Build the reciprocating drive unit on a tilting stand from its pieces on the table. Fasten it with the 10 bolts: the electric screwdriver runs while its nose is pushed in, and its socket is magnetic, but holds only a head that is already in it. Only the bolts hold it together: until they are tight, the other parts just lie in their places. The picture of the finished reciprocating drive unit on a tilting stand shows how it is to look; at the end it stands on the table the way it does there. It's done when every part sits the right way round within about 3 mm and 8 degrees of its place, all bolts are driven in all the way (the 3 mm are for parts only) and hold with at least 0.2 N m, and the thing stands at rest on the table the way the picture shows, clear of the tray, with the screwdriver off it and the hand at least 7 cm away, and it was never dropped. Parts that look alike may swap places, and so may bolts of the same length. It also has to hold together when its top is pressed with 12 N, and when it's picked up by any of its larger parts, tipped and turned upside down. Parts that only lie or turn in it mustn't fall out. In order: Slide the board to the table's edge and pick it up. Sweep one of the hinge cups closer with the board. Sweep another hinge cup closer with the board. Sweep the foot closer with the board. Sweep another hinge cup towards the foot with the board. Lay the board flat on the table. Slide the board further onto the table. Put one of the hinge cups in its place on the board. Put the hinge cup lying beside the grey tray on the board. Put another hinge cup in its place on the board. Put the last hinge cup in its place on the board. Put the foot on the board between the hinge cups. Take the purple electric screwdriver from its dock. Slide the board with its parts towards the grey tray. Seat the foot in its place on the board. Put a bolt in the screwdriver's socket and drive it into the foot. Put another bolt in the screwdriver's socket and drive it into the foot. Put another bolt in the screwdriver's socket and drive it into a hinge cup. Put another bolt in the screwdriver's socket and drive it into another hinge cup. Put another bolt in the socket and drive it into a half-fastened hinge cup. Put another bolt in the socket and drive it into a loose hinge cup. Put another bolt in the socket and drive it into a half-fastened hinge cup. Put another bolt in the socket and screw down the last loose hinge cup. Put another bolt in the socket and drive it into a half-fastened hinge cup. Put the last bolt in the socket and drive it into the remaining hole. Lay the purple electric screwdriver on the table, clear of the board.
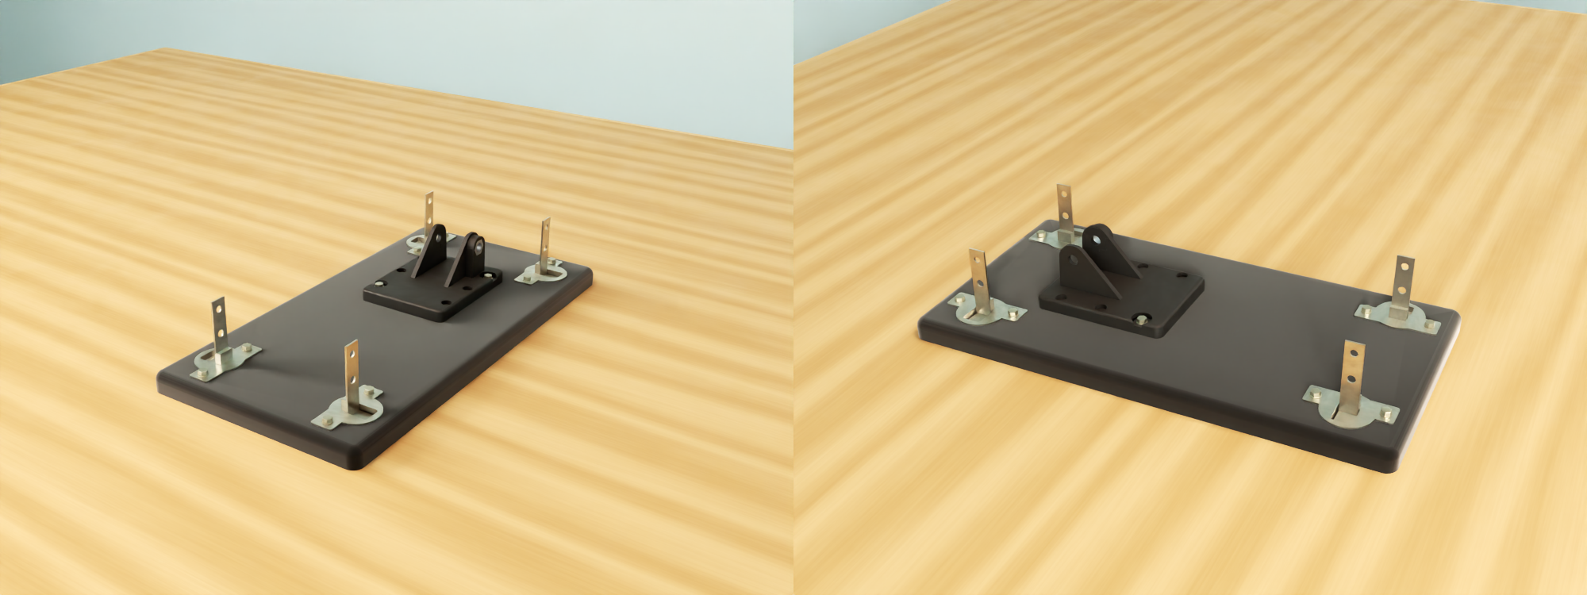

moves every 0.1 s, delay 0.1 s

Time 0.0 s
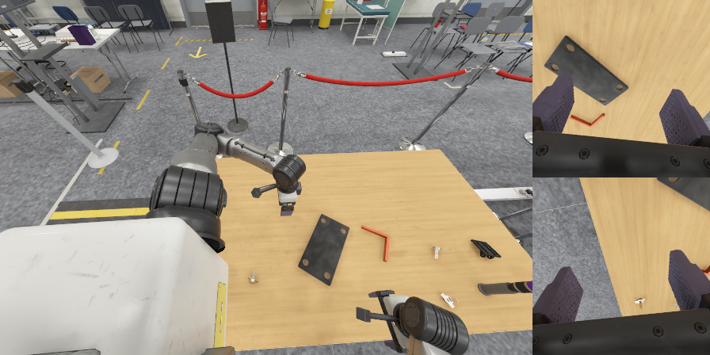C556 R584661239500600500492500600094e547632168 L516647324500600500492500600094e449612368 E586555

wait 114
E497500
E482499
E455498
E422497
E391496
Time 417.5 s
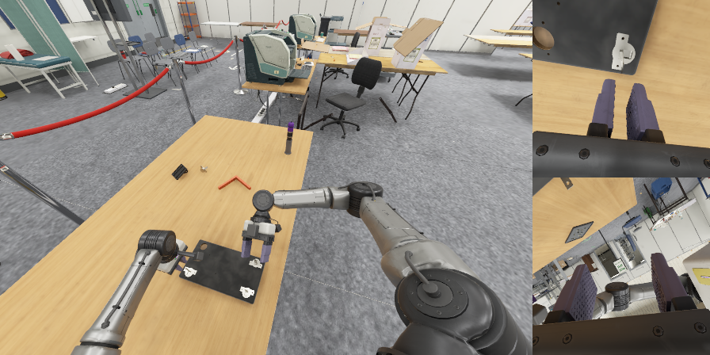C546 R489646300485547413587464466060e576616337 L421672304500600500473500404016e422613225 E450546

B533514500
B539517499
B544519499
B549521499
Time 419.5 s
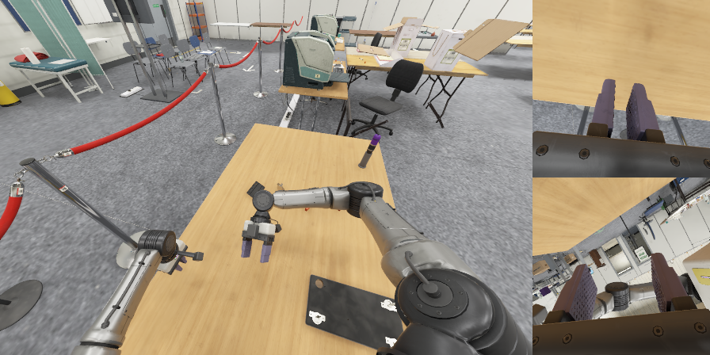C545 R486645304487547413588464468060e572615343 L417670308500600500474500403016e419612228 E450546

B526512500
B520509500
B513505500
hold
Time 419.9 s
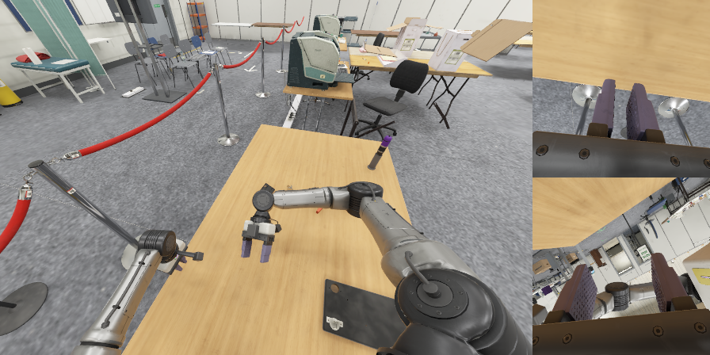C546 R489645301485547413587464466060e577615338 L420670306500600500472499404016e423612226 E450546

hold
hold
hold
hold
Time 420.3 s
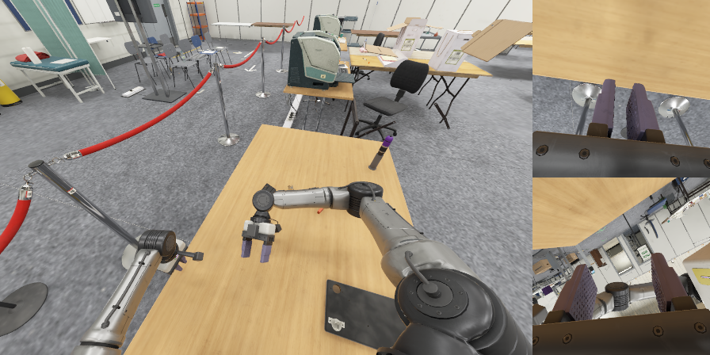C546 R491646303485547413587464466060e579616340 L422672307500600499473499404016e424613227 E450546

hold
hold
hold
hold
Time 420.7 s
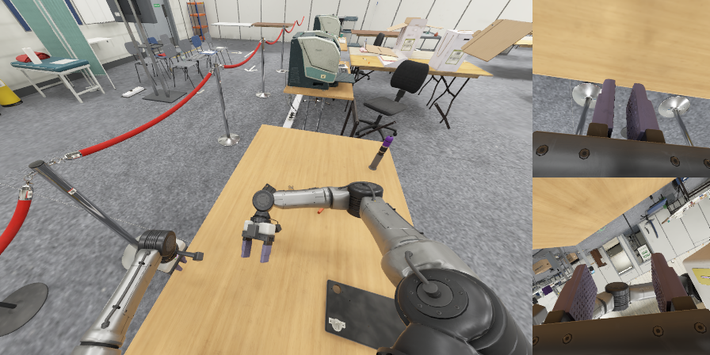C546 R491646303485547413587464466060e579616340 L422671307500600500473500404016e425613227 E450546

hold
hold
R500501500
R500503500 L500499500
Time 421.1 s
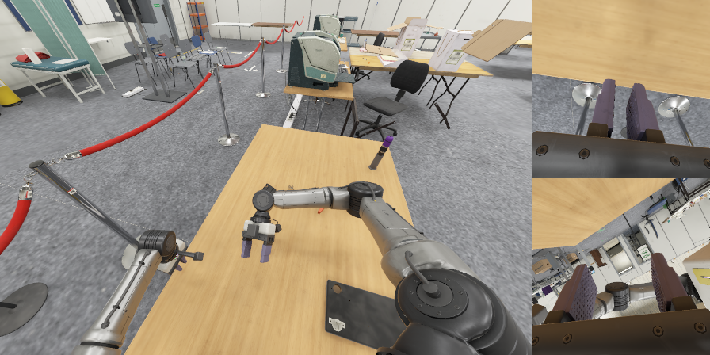C546 R491646303485547413587464466060e579616340 L422671307500600500473500404016e425613227 E450546

R500507500e500507500 Le497504499
R500510500
R500513500e500514500 Le495509499
R500515500e500517501 Le494511499
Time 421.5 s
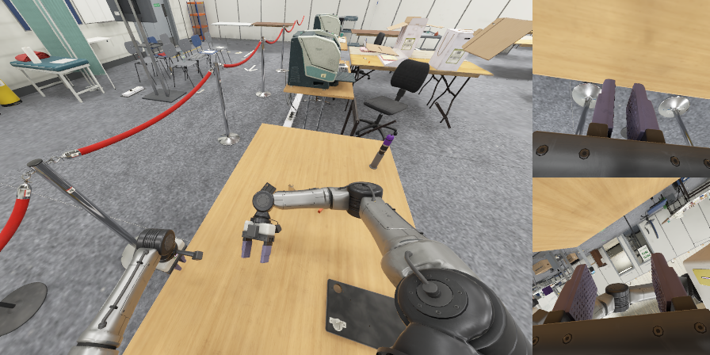C546 R491648303485547413587464466060e579617339 L422669307500600500473500404016e423613227 E450546

R500518500e500520501 Le493513499
R500518500e500519500 Le494511499
R500520500e500520500 Le495512499
R500521500e500521500 Le495512500
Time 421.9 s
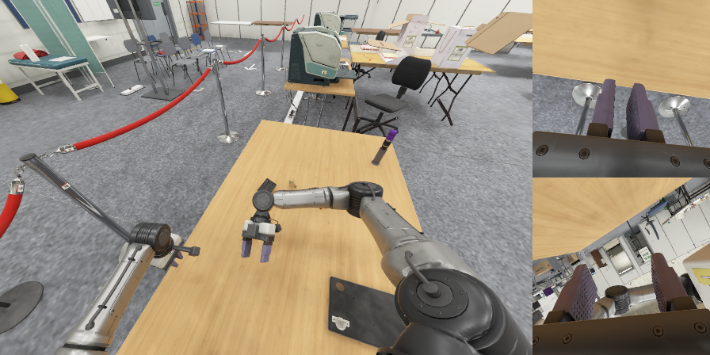C546 R490649301485547413587464466060e579617338 L421662305500600500473500404016e421610224 E450546

R500520500e500520500 Le495511500
R500518500e500519500 Le496510500
R500517500e500518500 L500500500e497510500
R500515500
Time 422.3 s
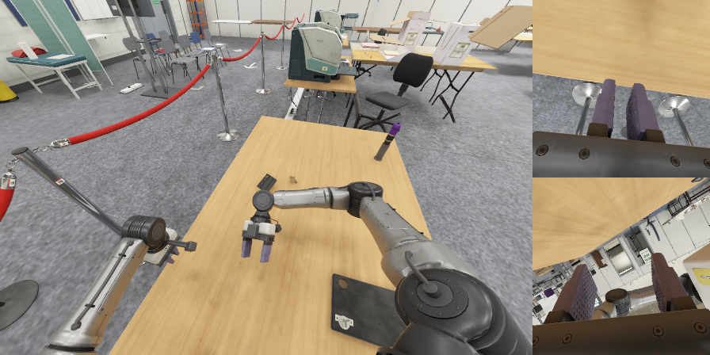C546 R490646299486547413587464467060e578614336 L421651303500600500473500404016e419604222 E450546

R500512500e500512500 Le498507501
R500509500
R500506500 L500502500
R500502500
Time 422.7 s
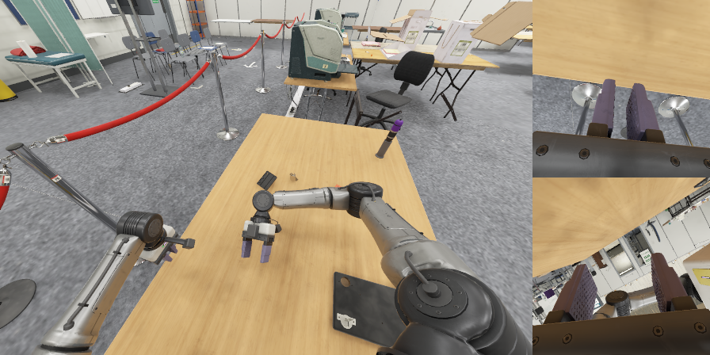C546 R490647299485547413587464466060e579617336 L422648303500600500473500404016e418604222 E450546

hold
hold
L500500500
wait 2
E489495
E470486
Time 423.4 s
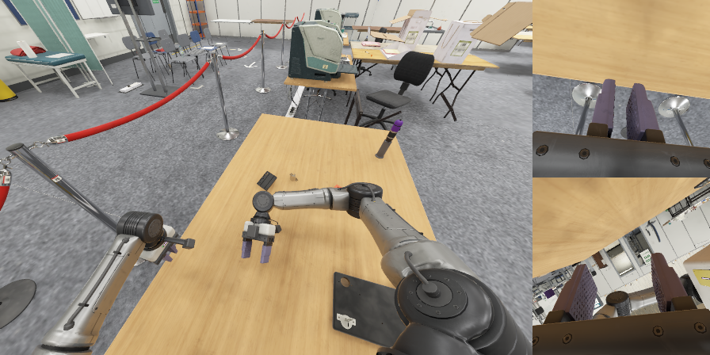C546 R490648299485547413587464466060e579617336 L422648303500600500473500404016e418604222 E450546

E456480
E460482
hold
hold
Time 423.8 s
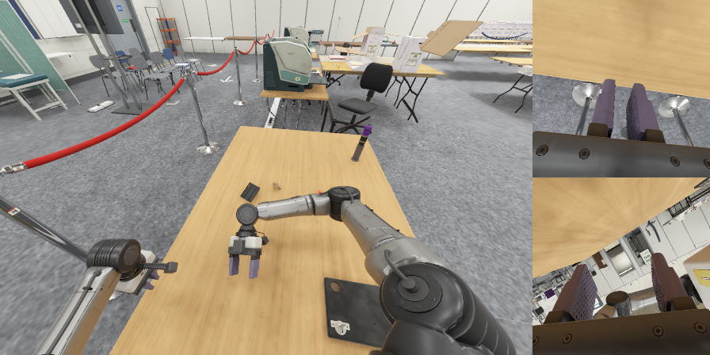C542 R482654299496547412591464477060e566623346 L414654295500600500485500401016e420610214 E441542

hold
hold
hold
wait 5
R501500503501500499500
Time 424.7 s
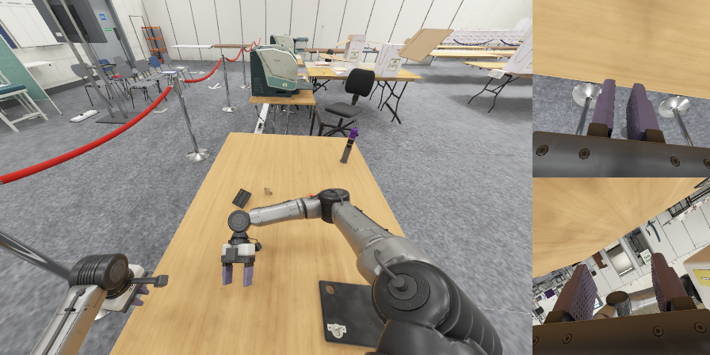C542 R477650295501547412592464482060e558619347 L409651287500600500490500400016e420606207 E440541

R502500509502501499500
R505500519505502498500
R508500530508503496500
R510499540510504494500
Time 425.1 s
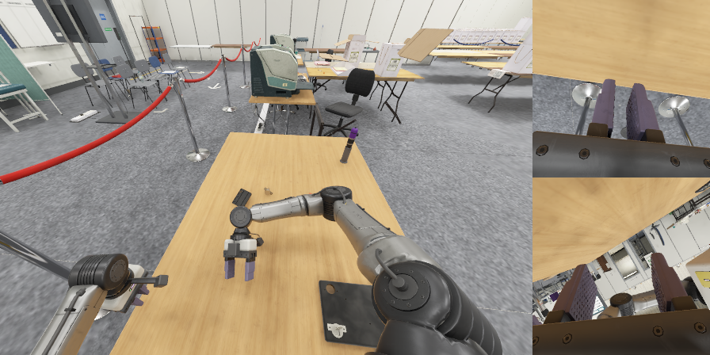C542 R479650303501553415590462477060e560616349 L409651287500600500490500400016e420606207 E440541

R511499545512504493500
R512499548513505493500
R512500549513506494500
R512500549513506494500
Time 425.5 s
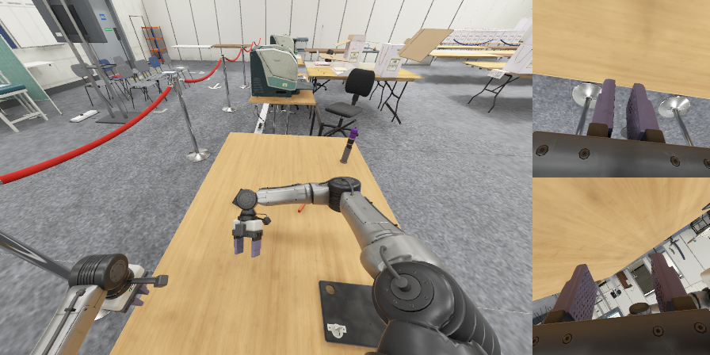C542 R484650321501566425584459465060e564610351 L409651287500600500490500400016e420606207 E440541

R513499549513506494500
R514498550514506494500e508482504
R513498551514506495500
R512499551513507495500
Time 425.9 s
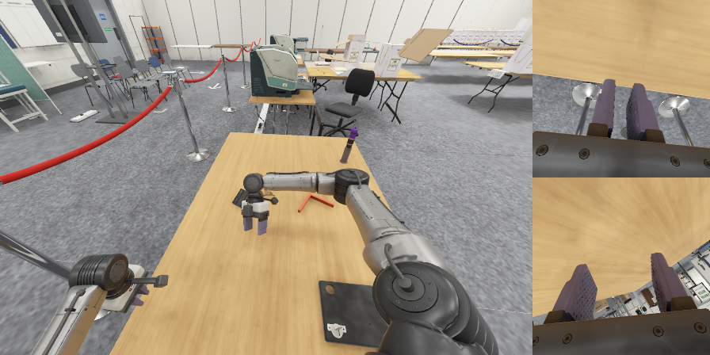C542 R490649346500581441576462448060e569601353 L409651287500600500490500400016e420606207 E440541

R511500550513507495500
R511501550514507495500
R512501550514508496500
R513501551513508497500
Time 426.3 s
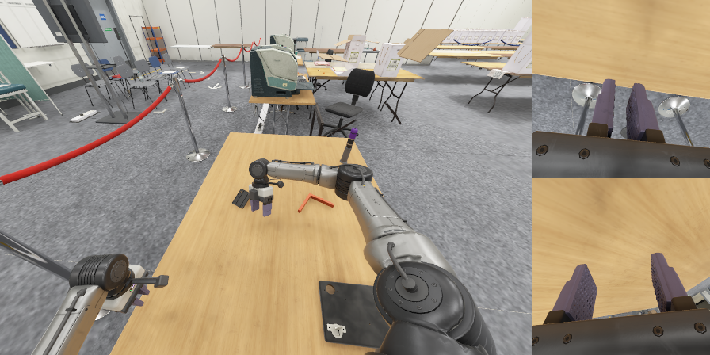C542 R494650365501590456568467434060e569599354 L409651287500600500490500400016e420606207 E440541

R513499551513508497500
R513497550514508497500
R512496548514508498500
R511497549514508498500
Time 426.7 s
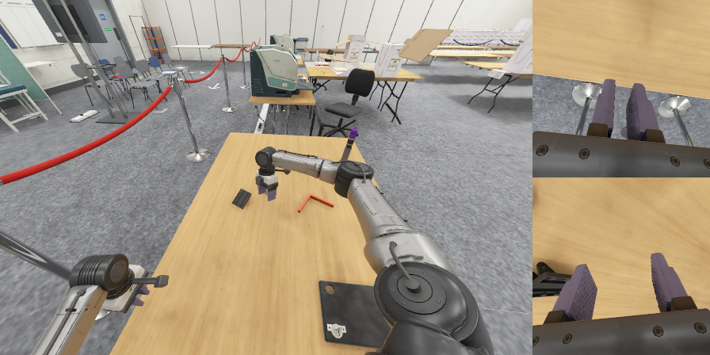C542 R501648390500597476556480420060e568596354 L409651287500600500490500400016e420606207 E440541

R511498550514508499500e491495503
R510499547513508499500
R510499541511507499500
R508500531509505500500
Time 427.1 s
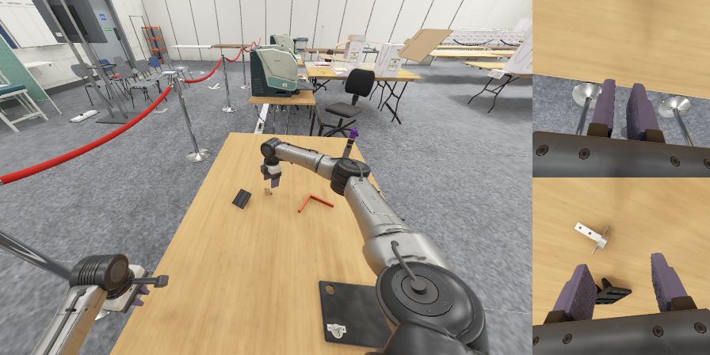C542 R506647410500600494546494411060e564595355 L409651287500600500490500400016e420606207 E440541

R504500520506503500500
R501500511504502500500
hold
hold
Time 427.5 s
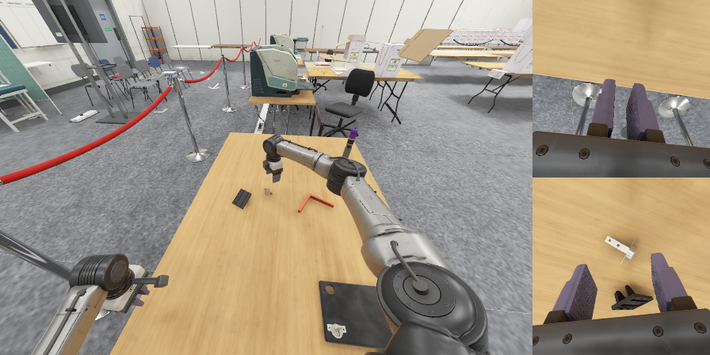C542 R507647416500600500543500410060e563595355 L409651287500600500490500400016e420606207 E440541

hold
hold
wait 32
R500501500500499500484
R499502499499496500500
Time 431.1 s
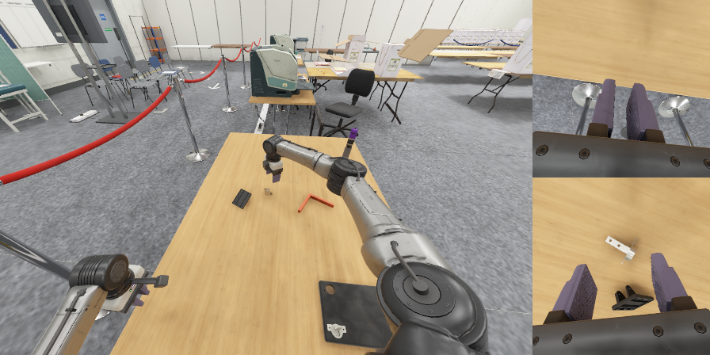C542 R507647416500600500544500410060e563595355 L409651287500600500490500400016e420606207 E440541

R498504497497492501500
R496508495495485502500
R494513494494479503500
R492515492492474504500
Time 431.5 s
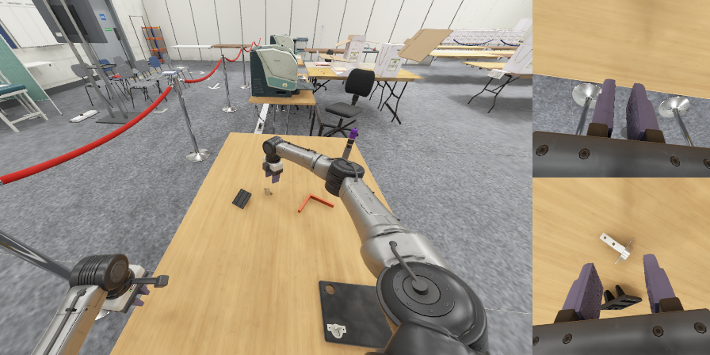C542 R506651414498600493562496421044e560597355 L409651287500600500490500400016e420606207 E440541

R492516491491471505500
R491516491491469506500
R491516492492470507500
R493514492493473507500
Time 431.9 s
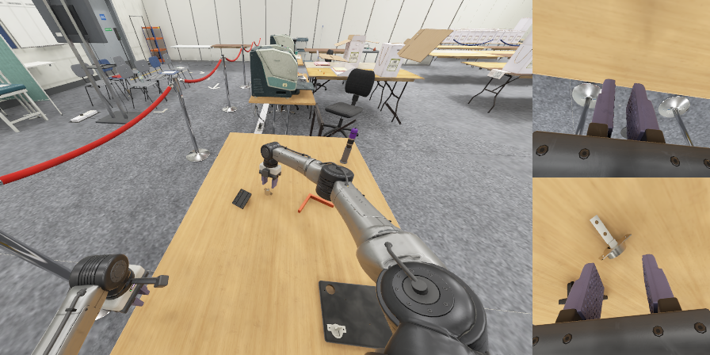C542 R502657410496598480587494452044e554600355 L409651287500600500490500400016e420606207 E440541

R494512493494478507500
R496508495496484505500
R498504497498490503500
R500502499
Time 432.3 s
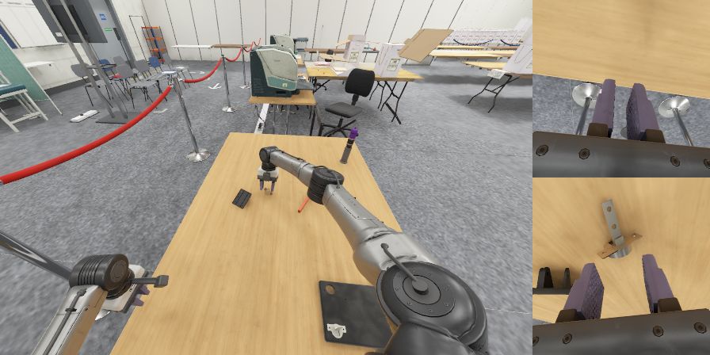C542 R500662407495596471598500481044e547603354 L409651287500600500490500400016e420606207 E440541

R500501500500499500500
hold
hold
hold
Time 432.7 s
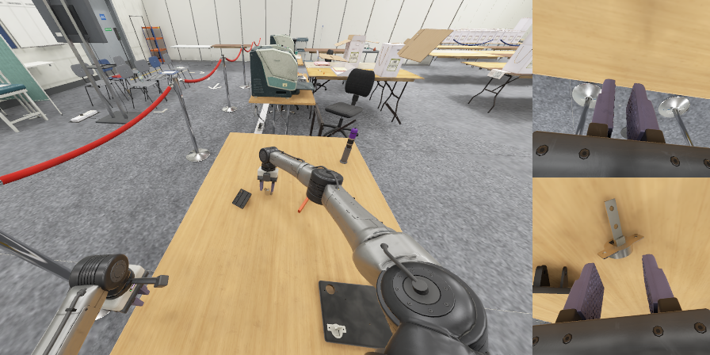C542 R500662407495596471598500482044e547603353 L409651287500600500490500400016e420606207 E440541

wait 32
R501502499500500501500
R501505498499501504500
R501509497499501505500
R500512496500501505500
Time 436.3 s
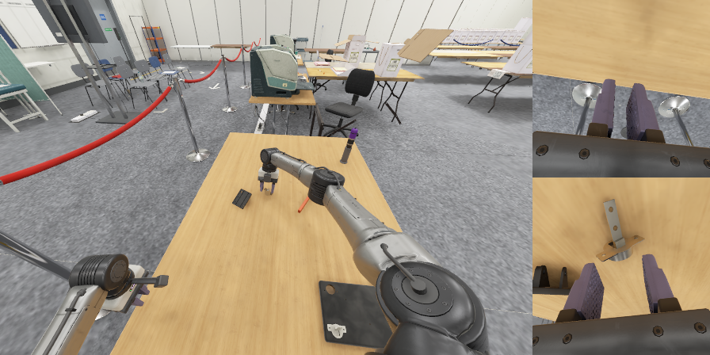C542 R500663407491595470598503481044e548604353 L409651287500600500490500400016e420606207 E440541

R498512495
R498512496
R498509498
R499505499
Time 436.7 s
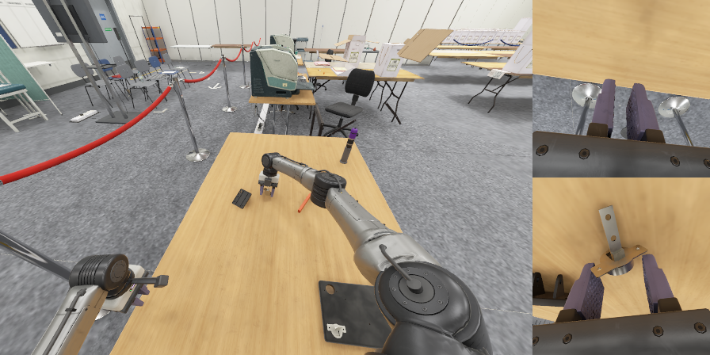C542 R499669405488595470598506481044e550606353 L409651287500600500490500400016e420606207 E440541

R500502500
hold
hold
hold
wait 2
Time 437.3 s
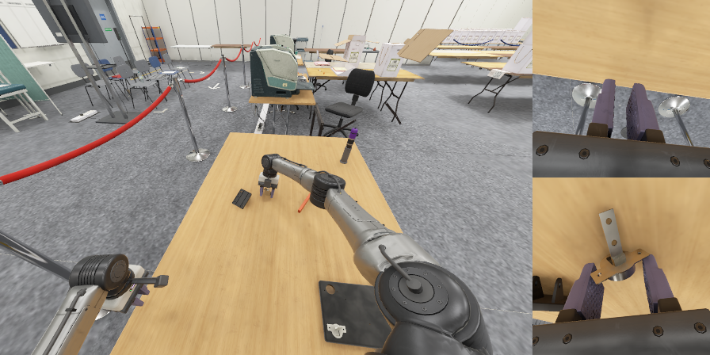C542 R499669405488595471598506480044e550607352 L409651287500600500490500400016e420606207 E440541

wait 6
R500500500500500500460
R500500500500500500460
R500500500500500500460
R500500500500500500460
hold
hold
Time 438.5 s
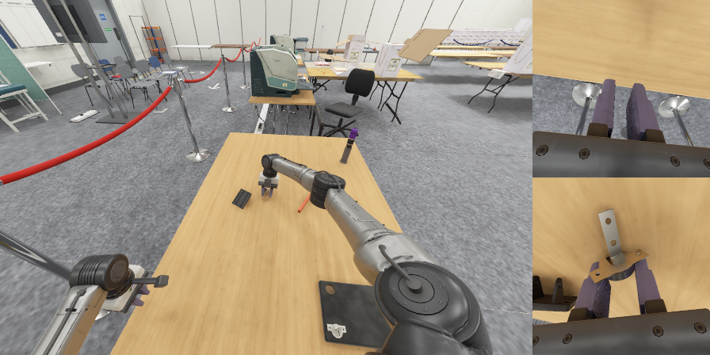C542 R499669405488595471598506480028e550607352 L409651287500600500490500400016e420606207 E440541

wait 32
R500499499 L500498498501500499506
R500497499 L499495494502501498500
R500493500 L498490486504502496500
R500487500e507492504 L496484477506503493500
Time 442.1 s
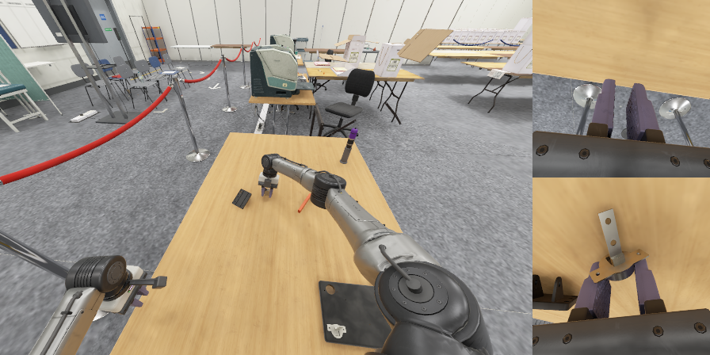C542 R499669405488595471598506480028e550607352 L409650286501600501490501401016e419607205 E440541

R498482497500499501500 L495479469509505491500
R496479492500498501500 L495476464511506489500
R493479484501495502500 L494474461512506488500
R489483476501492504500 L493473460512506488500
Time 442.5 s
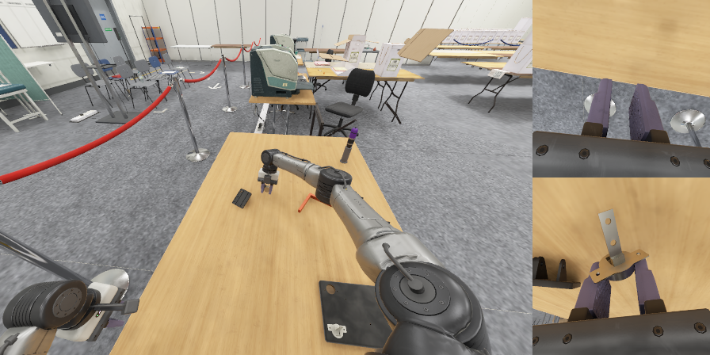C541 R499664405488595471598508483028e558606356 L408643274516597515484518403022e412613185 E440541

R484486467501490505500 L493473461512506489500
R480489461502488505500 L493472461513506489500
R479490458502486506500 L493472461513506488500e498500456
R480491457502486506500 L493471462514505489500
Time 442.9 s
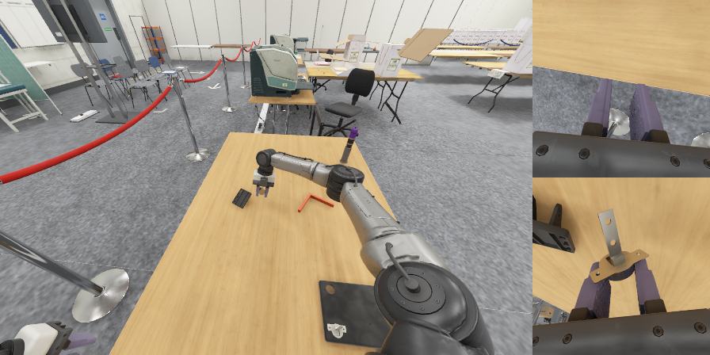C541 R492658390486595472599515500028e566605356 L405631257533589531480539410022e410614165 E440541

R480491457503486506500 L493471462514505489500
R480491456503486506500 L494471461514505489500
R479491456502487506500 L495473462514505490500
R479492455502487506500e497500501 L496477466513504492500
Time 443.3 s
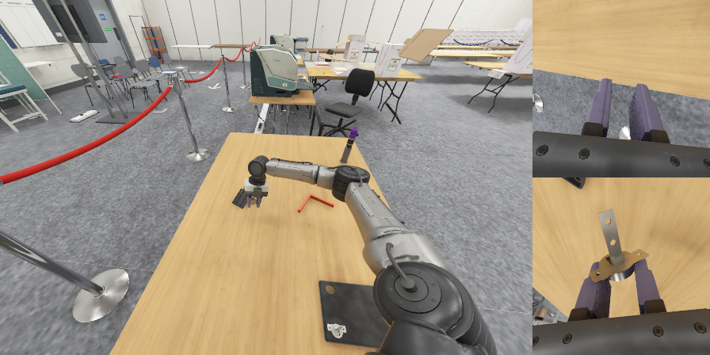C542 R484651371483595473596522518028e567600354 L401616240547576544481557420022e410611151 E440541

R479492455503486506500 L499483474510503493500
R480492456503486506500 L504493486507503495500
R479491457503486506500 L507501497504502497500
R480491459504487505500 L509508505
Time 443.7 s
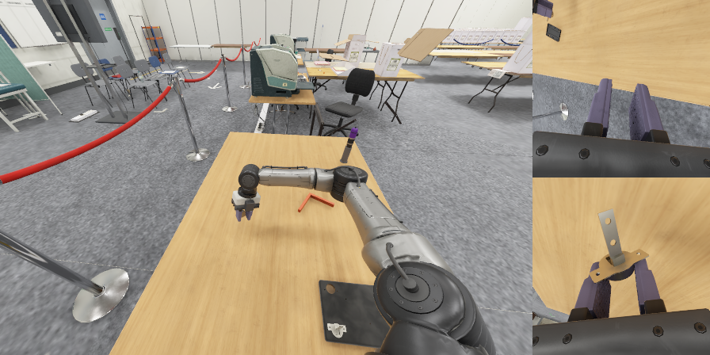C541 R476651354481594473588529538028e566605356 L402613231557564552484571431022e414616143 E440541

R480491458504487505500 L508509508
R479492457503486506500 L506508506
R479492456503486506500 L504504503
R480492456504487505500
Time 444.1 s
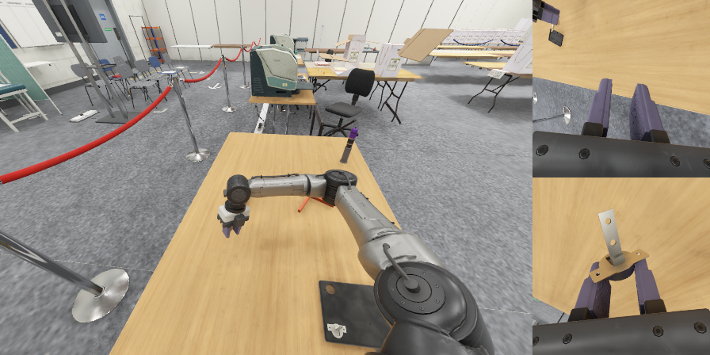C541 R466647333478594475574533559028e556610355 L405617233558562553484572432022e415619143 E440541

R481492456504487505500
R480492457504487505500
R481492457504487505500
R482491457504486505500
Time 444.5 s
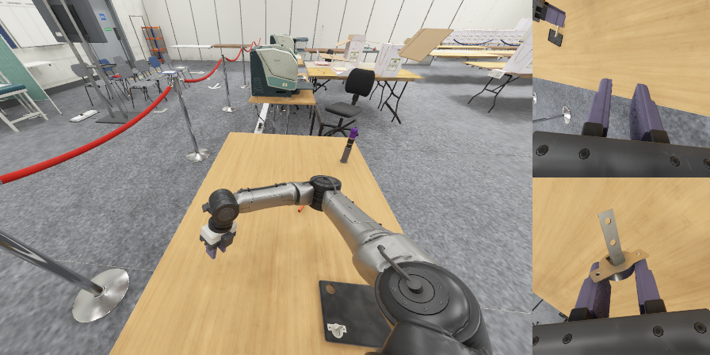C541 R458644316476594476560534572028e546613354 L406617233558562553484572432022e415619143 E440541

R481490457504486506500
R480490457504487505500
R479490456504487505500
R479490456504487505500
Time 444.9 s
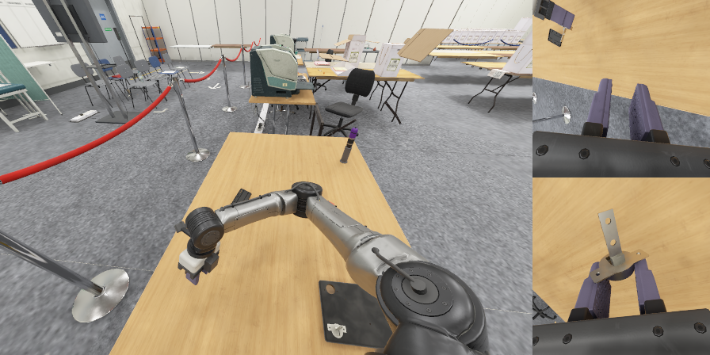C541 R449640295473594477539532586028e526617348 L406617233558562553484572432022e415619143 E440541

R480490456505487505500
R480490456505486505500 L500501500
R479489456505486505500
R479488457505487505500
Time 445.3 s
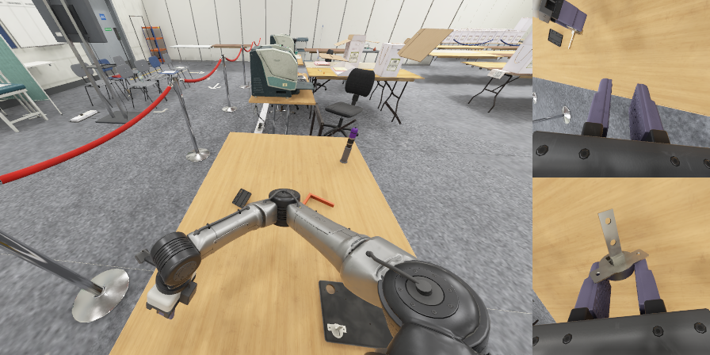C541 R441636278471593478521529594028e512617341 L406617233558562553484572432022e415619143 E440541

R479489457505487505500
R479491457505487505500
R480491457505487505500
R480490457505487505500
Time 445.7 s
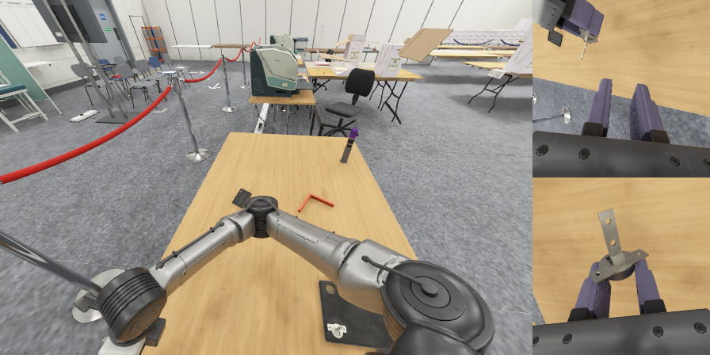C541 R431631257469593479497521598028e491613327 L406617233558562553484572432022e415619143 E440541

R482490459505488505500
R484492464504489505500
R486494472503491504500
R491496481502494502500
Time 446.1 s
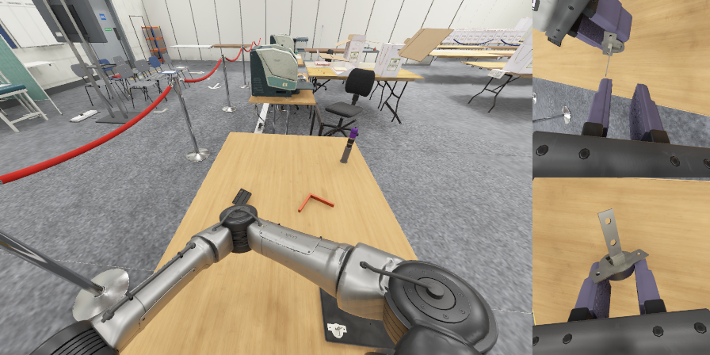C541 R424627240466592480479513597028e480608315 L405617233558562553484572432022e415619143 E440541

R495497489501496501500
hold
hold
hold
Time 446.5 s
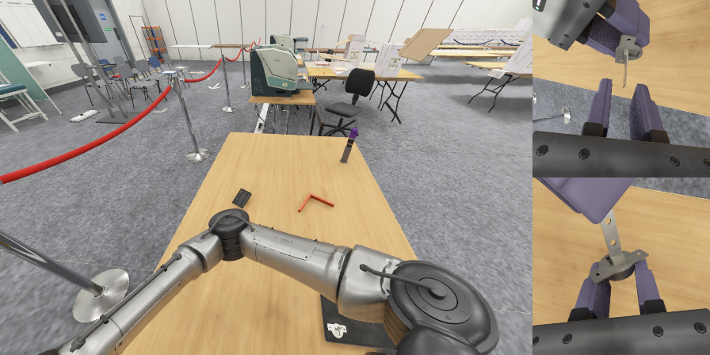C541 R422627236466592480474511596028e478607313 L406617233558562553484572432022e415619143 E440541

R500500500
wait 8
L500500500501500500500
L501501501
L503504501502501499500
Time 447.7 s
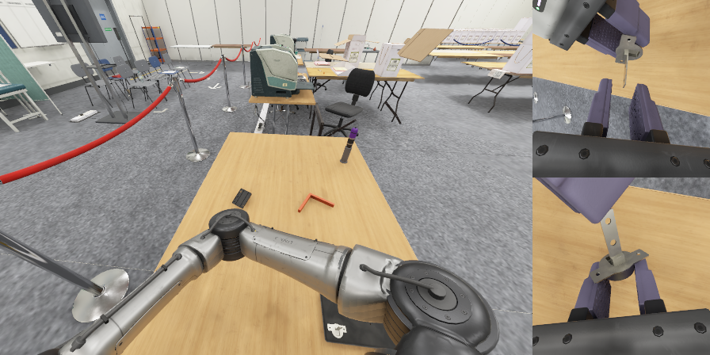C541 R422627236466592480474511596028e478607313 L406617233558562553484572433022e415619143 E440541

L506506504
L507507506501501499500
L507507506
L506507505
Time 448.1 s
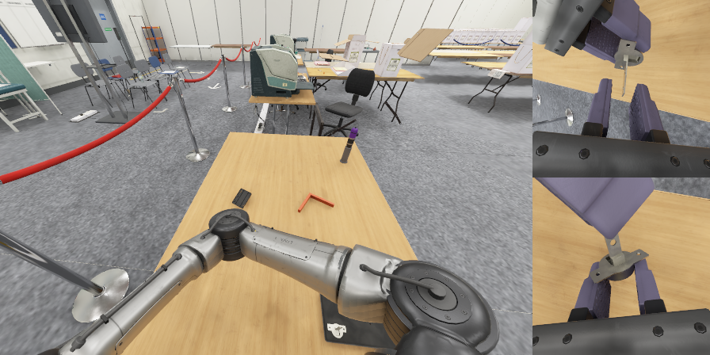C541 R422627236466592480474511596028e478607313 L408619235559560554485574434022e416621143 E440541

L505505504
L503503502
hold
L500500500
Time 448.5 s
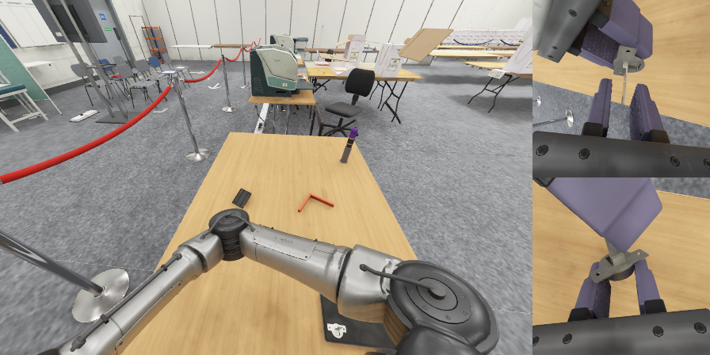C541 R422627236466592480474511596028e478607313 L410621236559560554485574434022e416622144 E440541

hold
hold
L500500500500500500478
hold
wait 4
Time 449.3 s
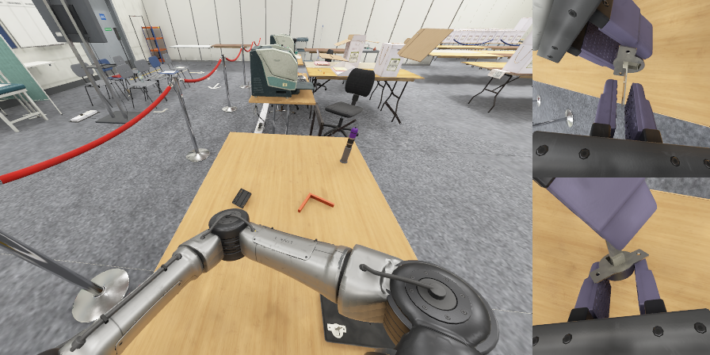C541 R422627236466592480474511596028e478607313 L410621236559560554485574434004e416622144 E440541

hold
hold
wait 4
R500500500501500500514
hold
